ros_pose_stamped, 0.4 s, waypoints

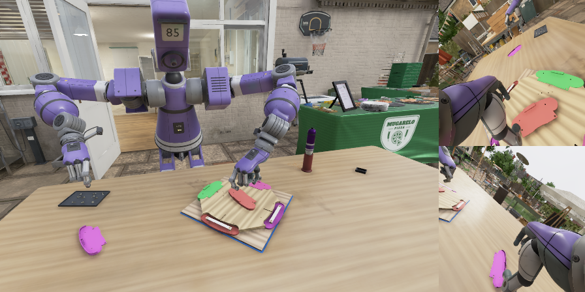R 428 -297 144, 24 8 -97, 91 33 26, 37, tips 15 11 114, 15 83 114, 6 43 75, -10 40 66. L 493 195 89, 0 0 -100, -31 95 0, 37, tips 14 -11 113, 15 -82 114, 6 -43 72, -10 -39 65. Base. Camera 1045 -15 464, -91 20 -36, 23 97 -3
right_pose: {position: {x: 0.4281, y: -0.2971, z: 0.1436}, orientation: {x: 0.570, y: 0.811, z: 0.105, w: 0.077}}
right_gripper: {position: 0.0372}
right_thumb: {thumb_x: 0.0149, thumb_y: 0.0109, thumb_z: 0.1136}
right_index: {index_x: 0.0152, index_y: 0.0829, index_z: 0.1143}
right_middle: {middle_x: 0.0065, middle_y: 0.0434, middle_z: 0.0746}
right_ring: {ring_x: -0.0102, ring_y: 0.0402, ring_z: 0.0663}
left_pose: {position: {x: 0.4931, y: 0.1949, z: 0.0888}, orientation: {x: -0.159, y: 0.987, z: 0.002, w: 0.001}}
left_gripper: {position: 0.0366}
left_thumb: {thumb_x: 0.0142, thumb_y: -0.0111, thumb_z: 0.1132}
left_index: {index_x: 0.0152, index_y: -0.0824, index_z: 0.1138}
left_middle: {middle_x: 0.0063, middle_y: -0.0432, middle_z: 0.0717}
left_ring: {ring_x: -0.0101, ring_y: -0.0394, ring_z: 0.0646}
base: {forward: 0.0000, left: 0.0000, turn_left: 0.000}

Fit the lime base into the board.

right_pose: {position: {x: 0.4280, y: -0.2971, z: 0.1436}, orientation: {x: 0.570, y: 0.811, z: 0.106, w: 0.077}}
right_gripper: {position: 0.0367}
right_index: {index_x: 0.0151, index_y: 0.0823, index_z: 0.1147}
right_middle: {middle_x: 0.0065, middle_y: 0.0434, middle_z: 0.0747}
right_ring: {ring_x: -0.0094, ring_y: 0.0402, ring_z: 0.0661}
left_pose: {position: {x: 0.4977, y: 0.1874, z: 0.0773}, orientation: {x: -0.132, y: 0.991, z: 0.007, w: -0.001}}
left_gripper: {position: 0.0375}
left_thumb: {thumb_x: 0.0140, thumb_y: -0.0105, thumb_z: 0.1131}
left_index: {index_x: 0.0152, index_y: -0.0828, index_z: 0.1138}
left_middle: {middle_x: 0.0063, middle_y: -0.0439, middle_z: 0.0739}
left_ring: {ring_x: -0.0101, ring_y: -0.0406, ring_z: 0.0658}
base: {forward: 0.0000, left: 0.0002, turn_left: 0.000}
